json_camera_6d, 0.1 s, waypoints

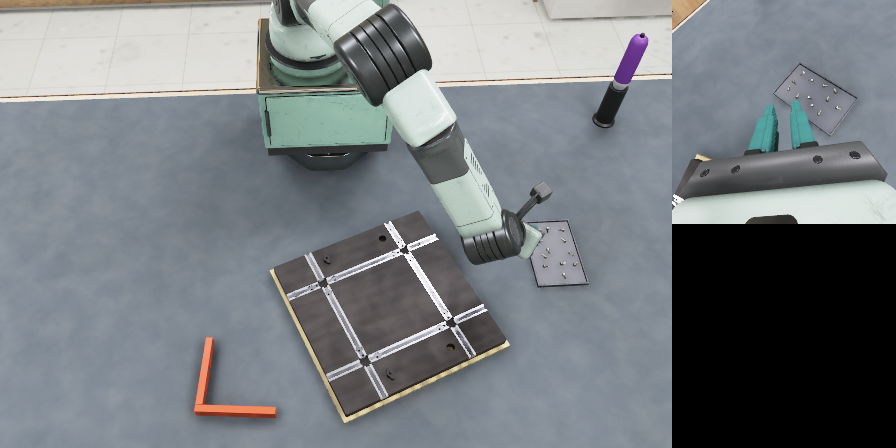R 336 7 1194, 46 -6 88, 77 51 -37, 20. Camera 1071, 0 -58 -81
{"arm": {"position": [0.336, 0.007, 1.194], "rotation": [0.432, -0.857, -0.283, 0.774, 0.513, -0.372], "gripper": 0.020}}

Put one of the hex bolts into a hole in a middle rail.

{"arm": {"position": [0.356, -0.004, 1.210], "rotation": [0.441, -0.804, -0.399, 0.684, 0.589, -0.431], "gripper": 0.020}}
